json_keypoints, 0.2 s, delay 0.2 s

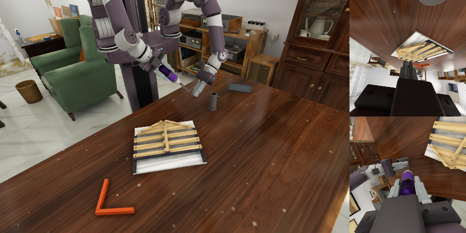R 457 -28 1061, 5 66 -75, 11 -75 -65, 35. L 458 116 909, 12 -70 -70, 99 9 8, 2. Base. Camera 1147 -330 1423, -71 33 -63, 46 89 -5
{"right": {"points": [450.7, -106.9, 1150.8, 454.0, -7.4, 1078.5, 459.8, -48.4, 1042.9]}, "left": {"points": [443.2, 200.6, 993.7, 468.7, 117.4, 910.3, 447.1, 115.5, 908.5]}, "base": [0.0, 0.0, 0.000]}

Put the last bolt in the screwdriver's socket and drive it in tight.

{"right": {"points": [450.8, -99.6, 1141.2, 455.9, -12.9, 1057.8, 458.0, -27.9, 1044.8]}, "left": {"points": [443.1, 200.5, 993.8, 467.8, 117.3, 910.3, 447.9, 115.5, 908.6]}}
